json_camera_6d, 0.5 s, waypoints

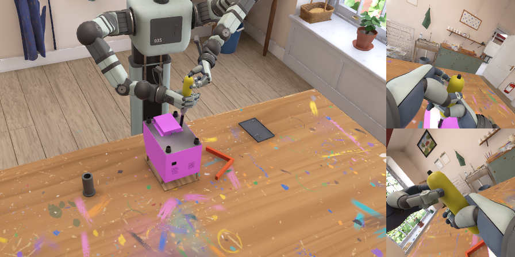R 16 -119 1569, 93 -14 34, 36 59 -72, 0, tips 12 46 97, 18 38 103, 4 33 101, -10 35 101. L -15 -159 1522, -79 56 -25, -58 -54 61, 16, tips 13 -21 104, 13 -60 105, 6 -38 53, -9 -36 47. Base. Camera 1218, 7 -77 -63
{"right": {"position": [0.016, -0.119, 1.569], "rotation": [0.097, -0.795, -0.599, 0.356, 0.590, -0.725], "gripper": 0.000, "thumb": [0.012, 0.046, 0.097], "index": [0.018, 0.038, 0.103], "middle": [0.004, 0.033, 0.101], "ring": [-0.010, 0.035, 0.101]}, "left": {"position": [-0.015, -0.159, 1.522], "rotation": [-0.208, -0.620, -0.756, -0.579, -0.545, 0.606], "gripper": 0.016, "thumb": [0.013, -0.021, 0.104], "index": [0.013, -0.060, 0.105], "middle": [0.006, -0.038, 0.053], "ring": [-0.009, -0.036, 0.047]}, "base": [0.000, 0.000, 0.000]}

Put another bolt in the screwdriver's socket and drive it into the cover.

{"right": {"position": [0.015, -0.114, 1.572], "rotation": [0.095, -0.791, -0.605, 0.353, 0.595, -0.723], "gripper": 0.000, "thumb": [0.017, 0.064, 0.086], "index": [0.016, 0.022, 0.094], "middle": [0.005, 0.032, 0.100], "ring": [-0.010, 0.034, 0.099]}, "left": {"position": [-0.015, -0.157, 1.523], "rotation": [-0.209, -0.619, -0.757, -0.581, -0.544, 0.605], "gripper": 0.000, "thumb": [0.018, -0.056, 0.088], "index": [0.019, -0.024, 0.088], "middle": [0.006, -0.038, 0.053], "ring": [-0.009, -0.036, 0.047]}, "base": [0.000, 0.000, 0.000]}
